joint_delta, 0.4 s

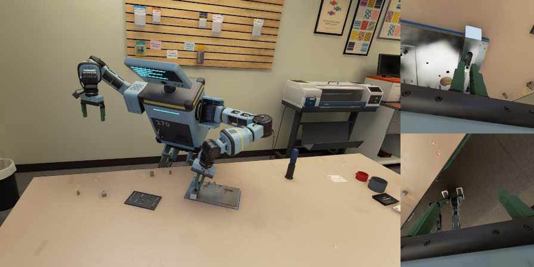R joints 10 128 36 116 126 -83 43, 415 -311 291, 0 0 -100, 0 -100 0, 110. L joints 134 72 -117 119 -84 66 -131, 435 320 63, 3 -23 -97, 11 -97 23, 11. Torso joints 354. Base. Camera 1358 619 731, -88 -29 -38, -34 94 7

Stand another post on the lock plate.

R492500498503495506502500 L507463479503465521548496 T505 B500500500
